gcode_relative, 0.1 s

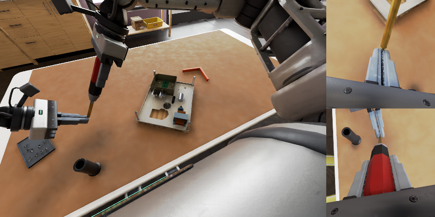R 417 25 1036, -6 57 -82, 100 10 -1, 31. L 406 135 904, 6 -73 -68, -100 -9 0, 2. Base. Head -25 54. Camera 106 -31 1247, 53 -25 -81, -42 -91 0

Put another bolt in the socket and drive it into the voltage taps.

T1 G91 G1 X0.0 Y0.0 Z0.0 A0.0 B0.0 C0.0 S0.3
T2 G91 G1 X0.3 Y-0.8 Z0.4 A0.0 B0.0 C0.0 S0.4
